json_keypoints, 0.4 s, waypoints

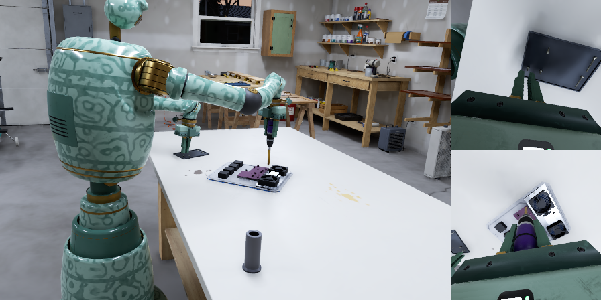R 596 -336 173, 0 0 -100, -7 -100 0, 32. L 462 47 38, -13 2 -99, 98 -18 -13, 9. Base. Camera -716 -1223 557, 72 63 -28, 66 -75 4
{"right": {"points": [595.6, -335.8, 292.5, 597.6, -310.0, 172.6, 594.2, -361.4, 172.5]}, "left": {"points": [477.5, 44.6, 157.2, 475.9, 44.9, 36.3, 447.3, 50.1, 40.3]}, "base": [0.0, 0.0, 0.000]}

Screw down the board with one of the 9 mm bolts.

{"right": {"points": [595.6, -335.8, 286.5, 596.5, -325.7, 166.5, 595.2, -345.7, 166.5]}, "left": {"points": [477.5, 44.6, 141.2, 476.1, 44.9, 20.3, 447.2, 50.1, 24.3]}, "base": [0.2, 0.5, 0.001]}
